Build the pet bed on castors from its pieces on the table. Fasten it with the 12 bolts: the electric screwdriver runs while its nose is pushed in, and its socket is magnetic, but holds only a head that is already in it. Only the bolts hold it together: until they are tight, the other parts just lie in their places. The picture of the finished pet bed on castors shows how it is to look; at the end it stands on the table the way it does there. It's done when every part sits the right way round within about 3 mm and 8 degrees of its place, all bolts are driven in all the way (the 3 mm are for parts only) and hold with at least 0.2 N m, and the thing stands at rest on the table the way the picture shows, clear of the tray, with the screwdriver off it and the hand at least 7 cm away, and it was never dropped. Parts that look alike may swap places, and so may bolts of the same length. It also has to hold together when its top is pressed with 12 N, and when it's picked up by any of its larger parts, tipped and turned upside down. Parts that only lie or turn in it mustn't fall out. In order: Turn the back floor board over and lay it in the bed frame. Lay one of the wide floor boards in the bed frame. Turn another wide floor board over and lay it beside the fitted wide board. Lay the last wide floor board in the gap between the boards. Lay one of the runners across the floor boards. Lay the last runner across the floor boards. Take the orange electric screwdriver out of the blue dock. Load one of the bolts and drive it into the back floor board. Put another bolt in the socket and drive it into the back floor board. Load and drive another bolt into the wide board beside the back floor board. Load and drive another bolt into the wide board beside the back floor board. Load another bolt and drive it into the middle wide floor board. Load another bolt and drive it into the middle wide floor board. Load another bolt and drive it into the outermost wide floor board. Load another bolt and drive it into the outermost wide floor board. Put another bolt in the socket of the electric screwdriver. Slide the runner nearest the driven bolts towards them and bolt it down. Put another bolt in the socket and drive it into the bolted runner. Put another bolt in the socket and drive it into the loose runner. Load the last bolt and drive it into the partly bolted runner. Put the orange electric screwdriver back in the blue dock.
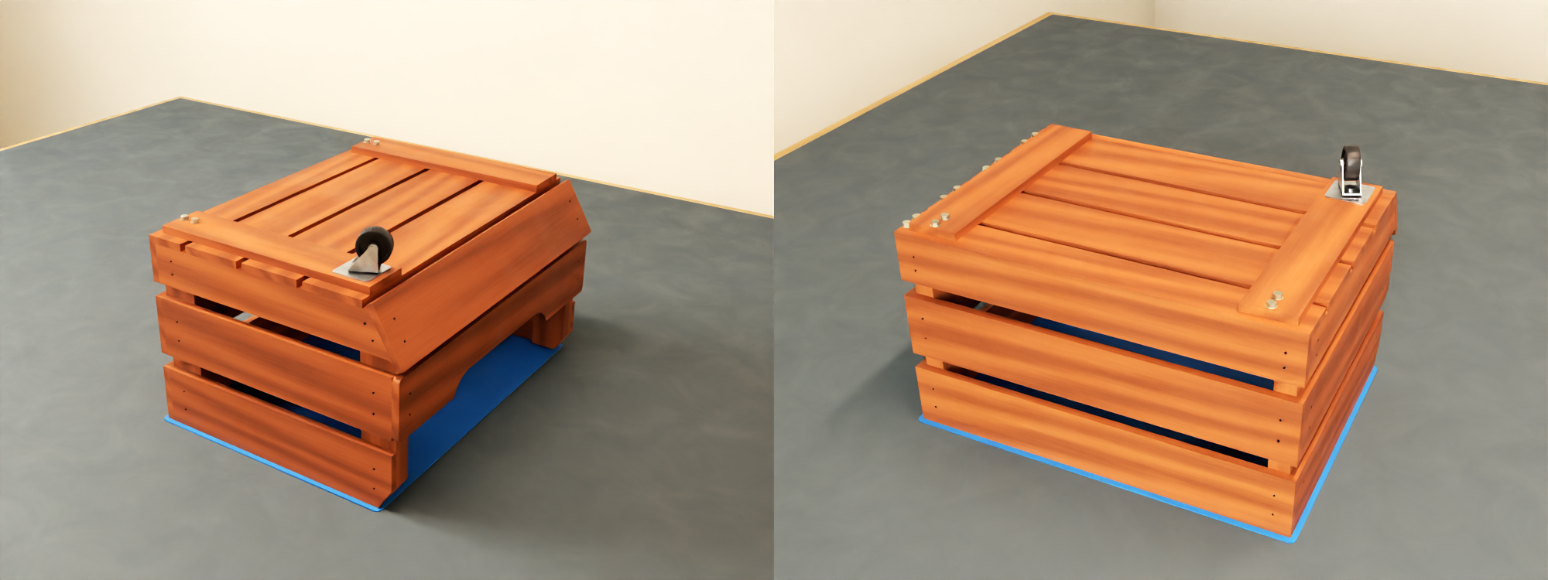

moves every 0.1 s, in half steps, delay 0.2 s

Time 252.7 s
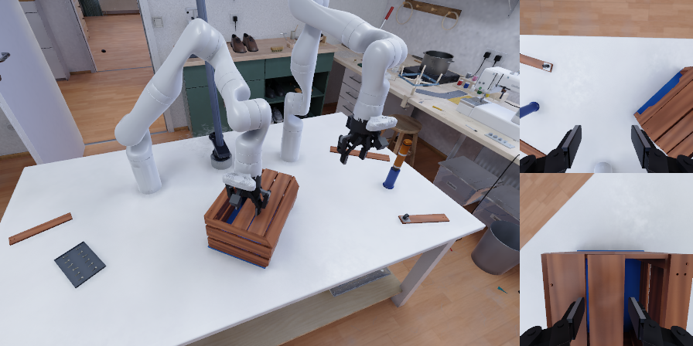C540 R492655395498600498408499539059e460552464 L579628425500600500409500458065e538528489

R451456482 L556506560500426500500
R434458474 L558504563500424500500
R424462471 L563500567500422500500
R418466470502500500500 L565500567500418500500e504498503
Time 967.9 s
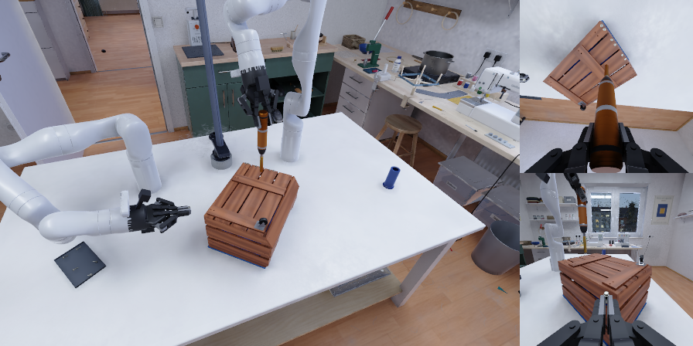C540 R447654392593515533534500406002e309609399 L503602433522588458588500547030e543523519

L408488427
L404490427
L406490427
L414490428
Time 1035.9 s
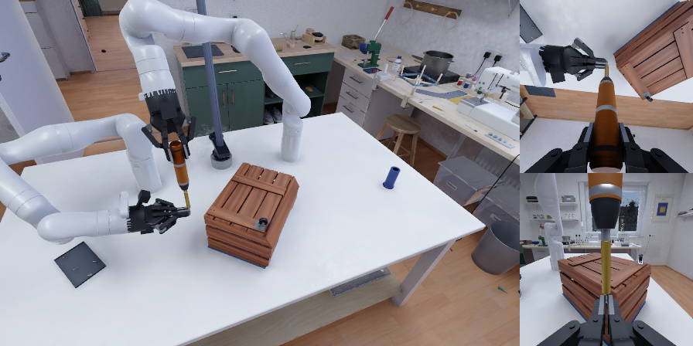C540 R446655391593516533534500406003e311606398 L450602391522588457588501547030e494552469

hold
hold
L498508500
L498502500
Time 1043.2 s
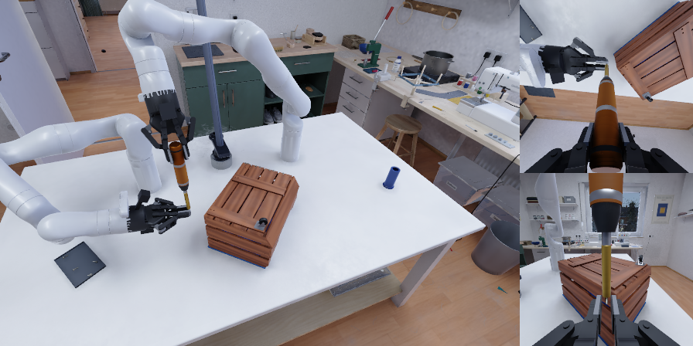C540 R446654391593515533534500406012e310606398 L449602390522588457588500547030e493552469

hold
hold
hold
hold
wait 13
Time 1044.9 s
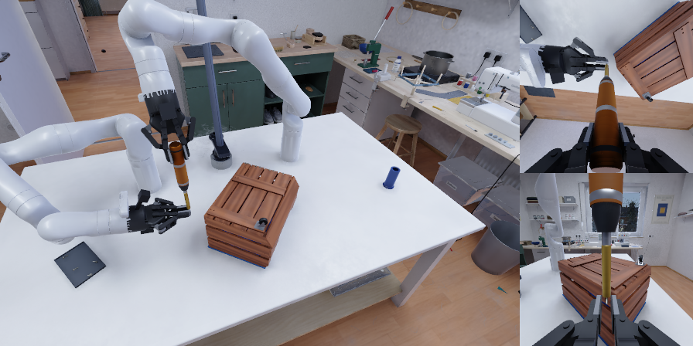C540 R446654391593515533534500406012e310606398 L449602390522588457588500547030e493552469

hold
hold
hold
hold
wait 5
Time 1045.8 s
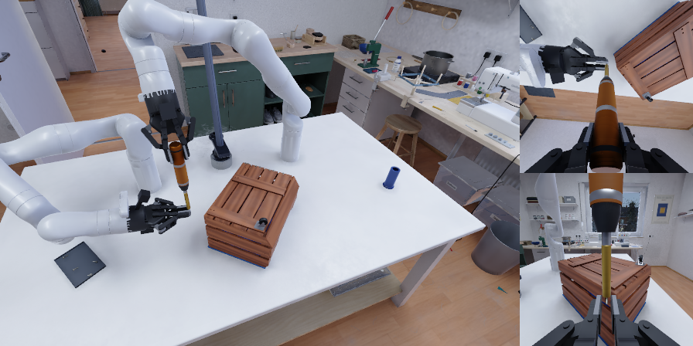C540 R446654391593515533534500406012e310606398 L449602390522588457588500547030e493552469

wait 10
R496500500
R488500498
R475502493502500504500
R462504487509502511500 L504496503
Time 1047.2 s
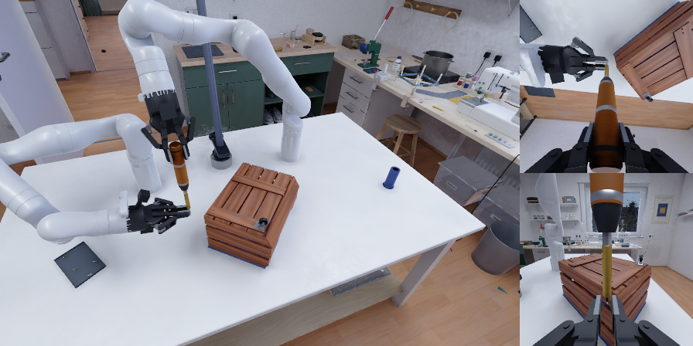C540 R445654391593515534534500406012e310606399 L449602390522588457588500547030e493552469

R448508484523506523500 L515492508
R439516481533510536500 L530488516
R435522482538514546500 L550490528
R436526484543518551497 L563494540
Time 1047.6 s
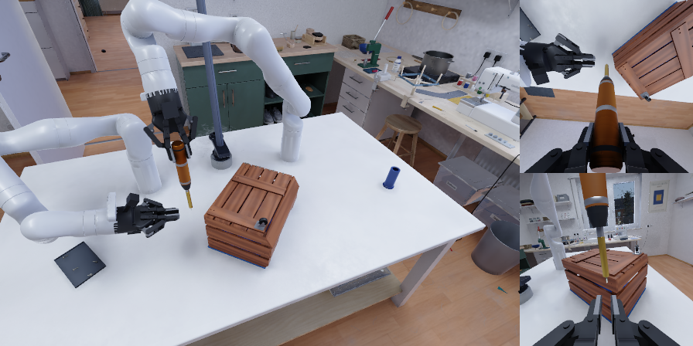C540 R435656388591525532528519406012e311593404 L453601392522587457588500547030e497549471

R436526486543524551500 L572494547
R434526484541526551500 L577494551
R433526482538528550500 L577494551
R437528482536532548500 L571494552
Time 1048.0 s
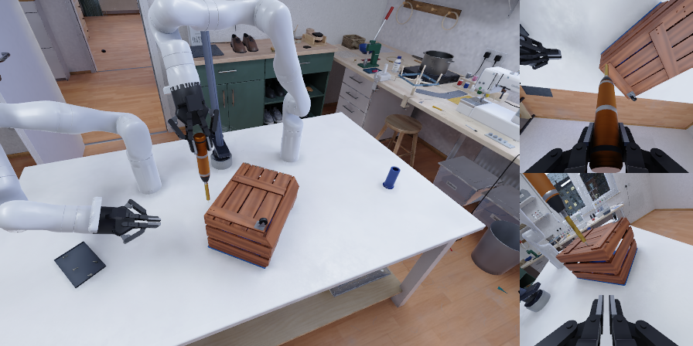C540 R422661385584545529504550413008e318575408 L465600400522587456589501546030e509538479

R437530482534534548500 L569494550
R436528484532536546500 L574498545
R436524488528540547500 L578504541
R436524490526542545500 L577502539
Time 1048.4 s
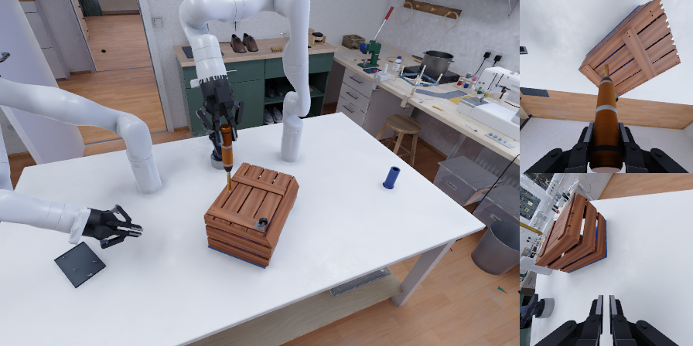C540 R408667381572565526464566434008e331559411 L481600410522587457589501547030e524529491

R438524488524542543500 L574498541
R438526488521544542500 L570496544
R442524489517544538500 L570498544
R442522489515544536500 L572498541
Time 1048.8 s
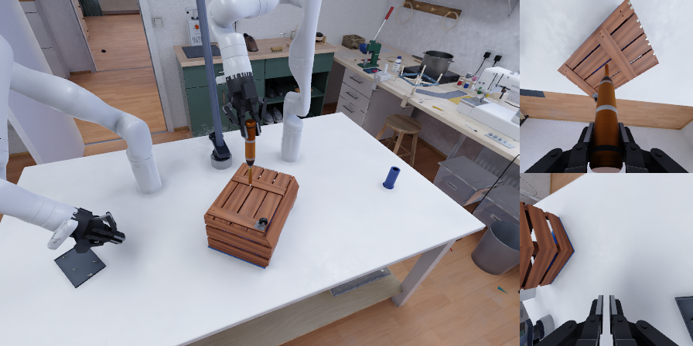C540 R394673379556581519427559464008e343548414 L497601419522588457589501546030e536525505

R444522489513546537500 L570496542
R446520487510546535500 L570496542
R448520486508548535500e570482493 L565496540
R446520485506548533500 L561498539
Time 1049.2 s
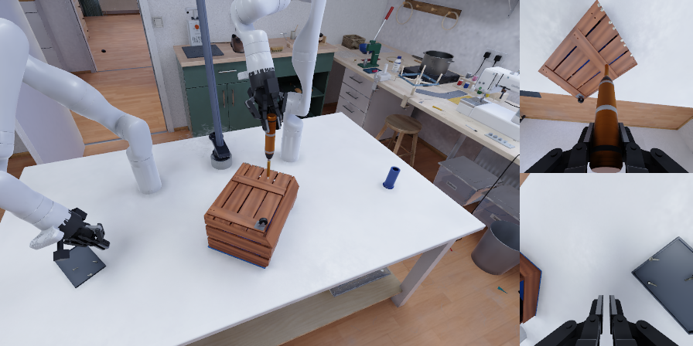C540 R380678376536592512407536503008e357542414 L514601429522588457589501546030e545523525

R446520485504550532500e567490490 L553498536
R439520483500550532500e571494485 L546502533
R442524487498552532500 L533508524
R442528489496552531500e562506478 L520512516
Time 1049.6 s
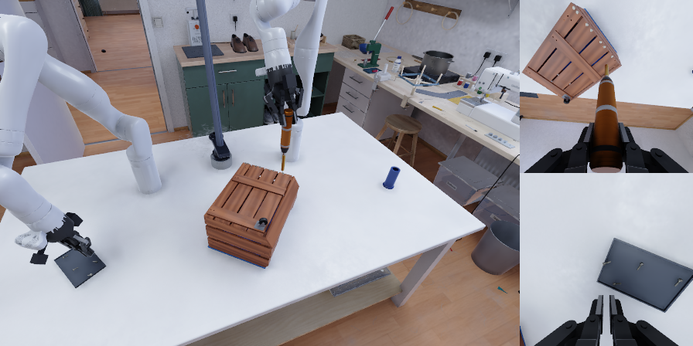C540 R368682373517598505409514539008e370540412 L526601437522588457589501547030e549524538

R457530491497538523500 L511512509
R473530493498524516500 L504506503
R488524498499512508500 L500502502
R498514500499504504500
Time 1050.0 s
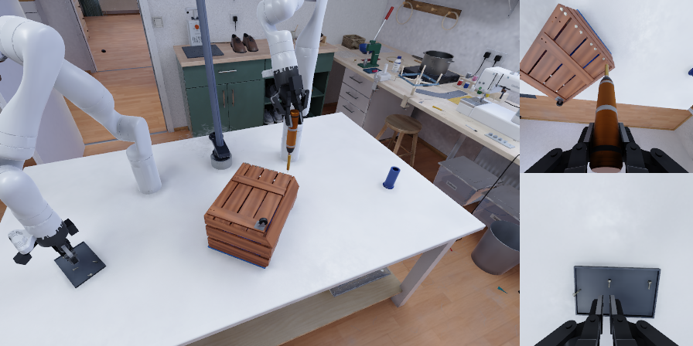C540 R358688371502600500424501565008e379542406 L530603439522588457588501547030e550525541

hold
hold
hold
hold
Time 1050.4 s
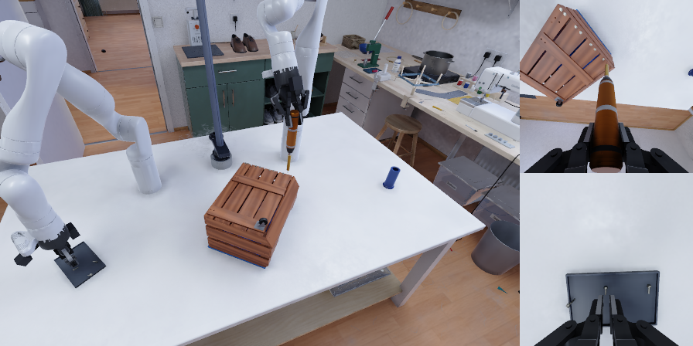C540 R358690371500600500425500566008e380543405 L529604439522588457588500547030e550525541

hold
hold
hold
hold
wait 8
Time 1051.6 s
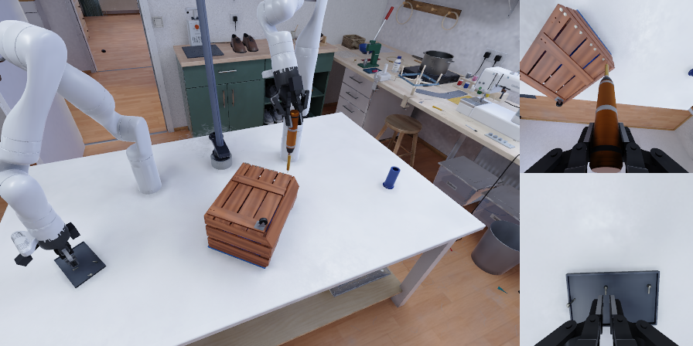C540 R358690371500600500425500566008e380543405 L529604439522588457588500547030e550525541

hold
hold
hold
hold
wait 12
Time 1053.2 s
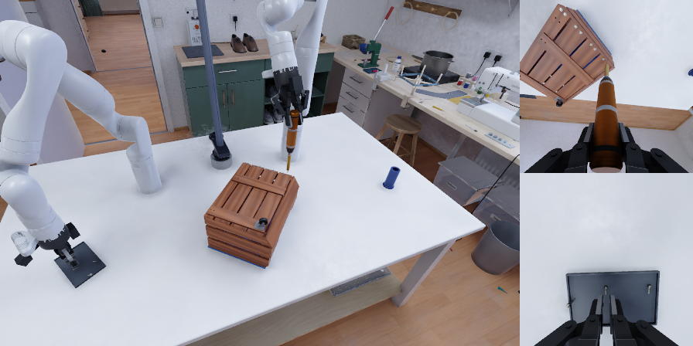C540 R358690371500600500425500566008e380543405 L529604439522588457588500547030e550525541

hold
hold
hold
hold
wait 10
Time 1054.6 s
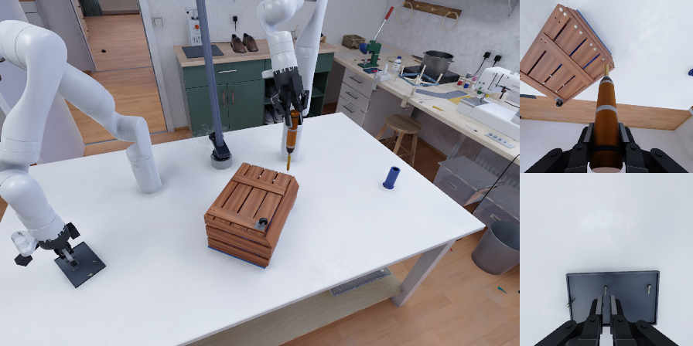C540 R358690371500600500425500566008e380543405 L529604439522588457588500547030e550525541

hold
hold
hold
hold
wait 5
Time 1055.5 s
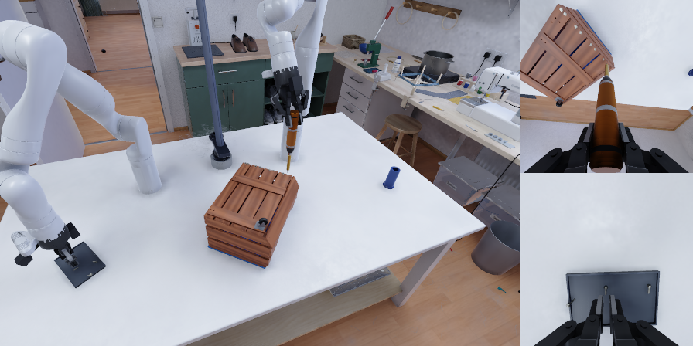C540 R358690371500600500425500566008e380543405 L529604439522588457588500547030e550525541

hold
hold
hold
hold
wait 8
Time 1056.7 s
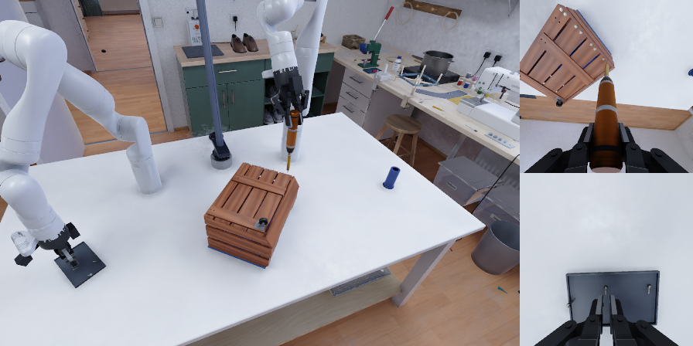C540 R358690371500600500425500566008e380543405 L529604439522588457588500547030e550525541

hold
hold
hold
hold
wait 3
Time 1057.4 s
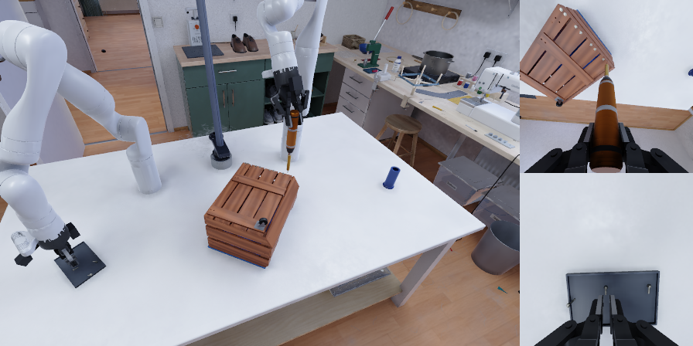C540 R358690371500600500425500566008e380543405 L529604439522588457588500547030e550525541

hold
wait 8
R502504500500502500500 L500500500
R504512501500506500500 L500504498
R506518503500508500500 L500506498
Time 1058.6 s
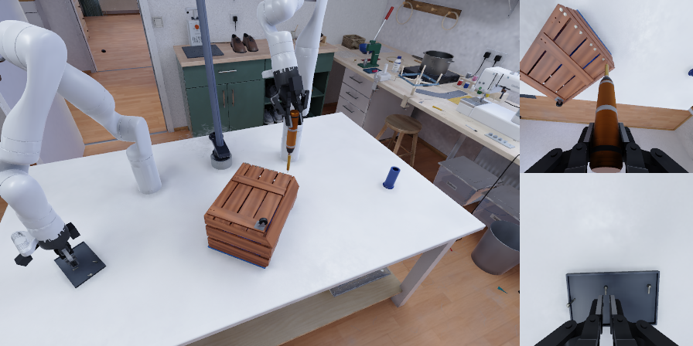C540 R358690370500600500425500566008e380543405 L529604439522588457588501547030e550525541

R506518501500508500500 L500508500
R504514500500506500500 L500506500
R500512502 L500506500
R498508500 L500506500
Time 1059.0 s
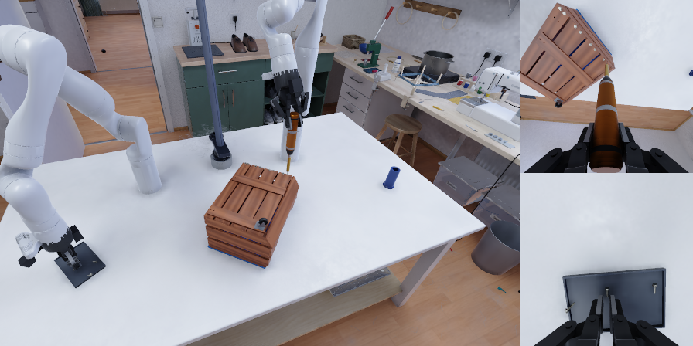C540 R359694371500600500429500570008e380545402 L529606439522588457588500547030e550525541

R498504498
R498504496 L500504502
R496504499
R498504500
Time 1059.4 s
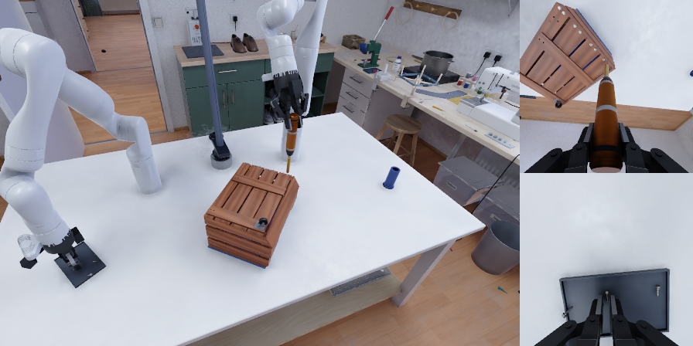C540 R359695371500600500429500570008e380545402 L529606439522588457588501547030e550525541

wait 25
L500502500
L500498500
L500496500
L500494500
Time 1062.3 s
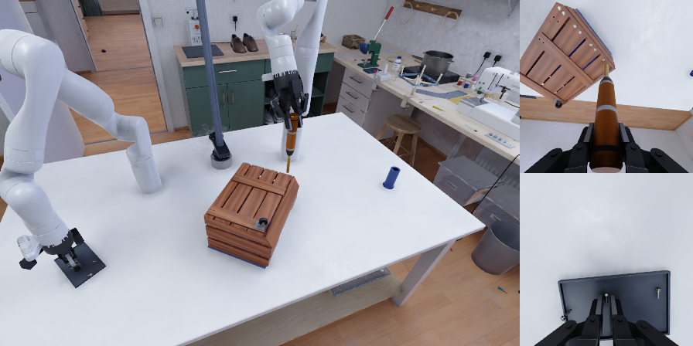C540 R358696371500600500429500571008e379546401 L529606439522588457588501547030e550525541

L500496498
L500500500
L500504500
L500504502
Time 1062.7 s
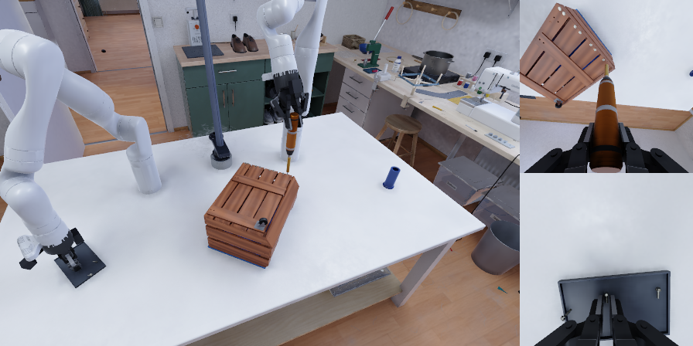C540 R358696371500600500429500571008e379546401 L529606439522588457588500547030e550525540

L500502502
hold
L500498500
hold
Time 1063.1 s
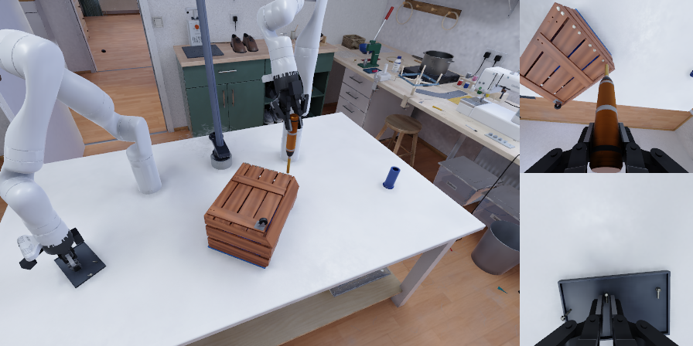C540 R358696371500600500429500571008e379546401 L530607439522588457588500547030e550525541

hold
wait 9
L500500500
L500502500
hold
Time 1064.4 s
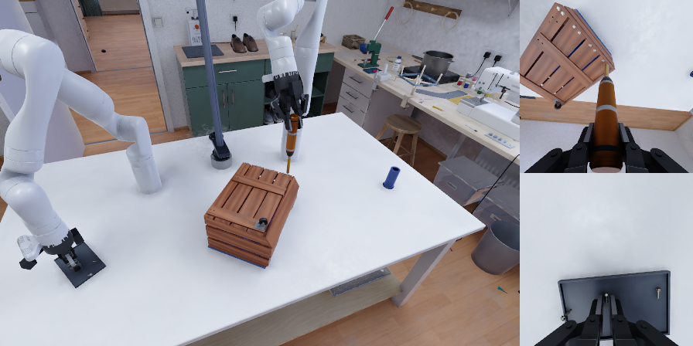C540 R358696371500600500429500571008e379546401 L530607439522588457588501547030e550525541

L500502500
L498504500
L500506502
L500506502
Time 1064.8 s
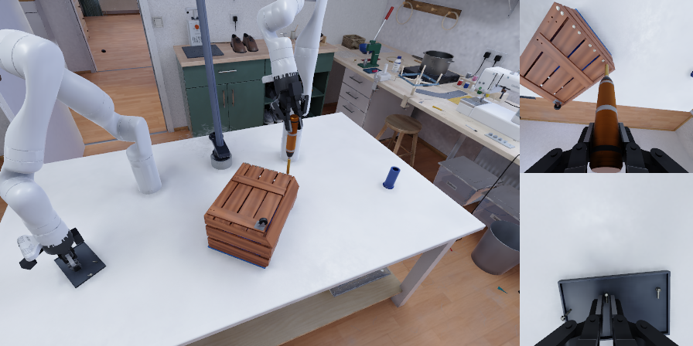C540 R358696371500600500429500571008e379546401 L530608439522588457588500547030e550525540

L500510502
L500512502
L500512502
L500512504
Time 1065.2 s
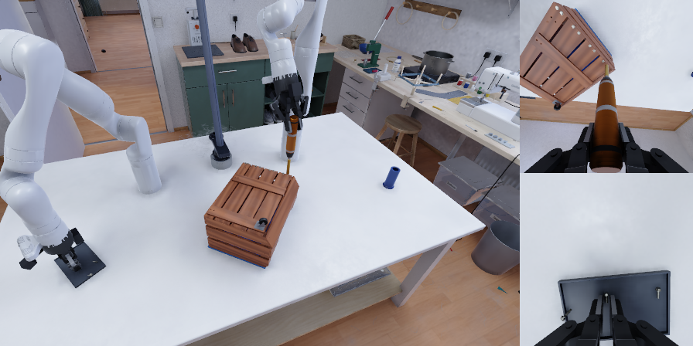C540 R358696371500600500429500571008e379546401 L529609439522587457588501547030e550525541

L502512504
hold
hold
L500510502
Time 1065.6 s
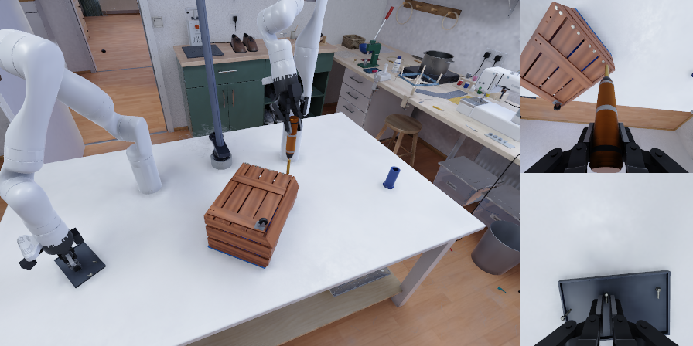C540 R358696371500600500429500571008e379546401 L530609439522587456589501546030e550525541

hold
hold
hold
hold
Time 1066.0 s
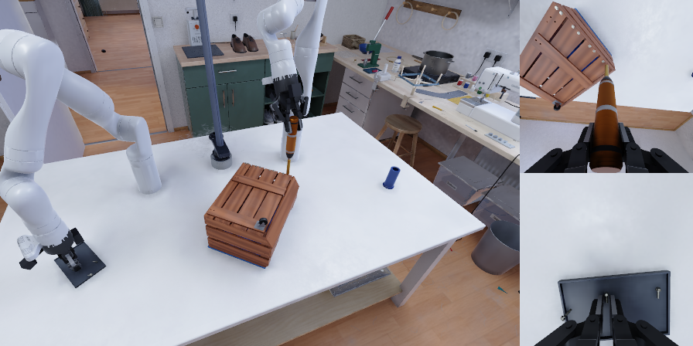C540 R358696371500600500429500571008e379546401 L530609439522587457588501547030e550525541

hold
hold
hold
hold
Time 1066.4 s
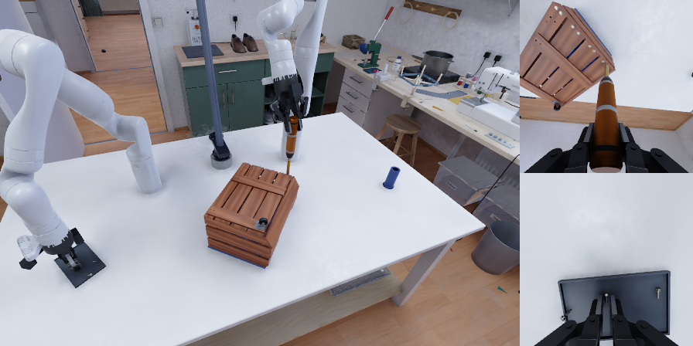C540 R358696371500600500429500571008e379546401 L530609439522587457588501547030e550525541

hold
hold
hold
hold
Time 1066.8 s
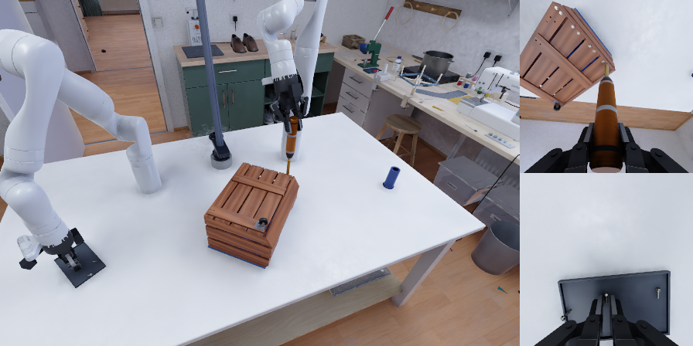C540 R358696371500600500429500571008e379546401 L530609439522587457588501547030e550525541

hold
hold
hold
hold
